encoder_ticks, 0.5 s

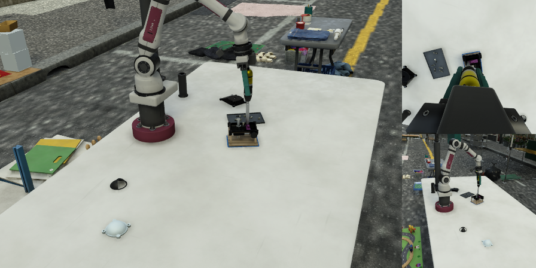R joints -14 12 113 -15 54 -10, 367 88 960, 15 3 -99, 17 -99 0, 31. Camera 815 -1242 1535, -39 79 -47, 91 42 -4
1891,2187,3332,1878,2658,1936,31

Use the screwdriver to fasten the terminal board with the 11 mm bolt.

1892,2193,3339,1883,2642,1940,0
